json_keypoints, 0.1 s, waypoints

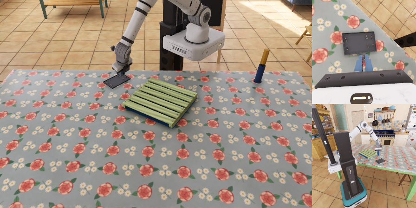R -75 -538 848, -39 20 -90, 5 98 20, 6. Base. Camera 957 -1316 1672, -54 55 -64, 72 69 0
{"arm": {"points": [-28.8, -562.2, 955.9, -76.2, -550.4, 845.5, -74.8, -524.9, 850.8]}, "base": [0.0, 0.0, 0.000]}

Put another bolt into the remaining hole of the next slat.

{"arm": {"points": [-21.6, -568.3, 974.2, -23.1, -556.5, 854.4, -24.6, -536.9, 858.0]}, "base": [0.2, -0.1, 0.001]}
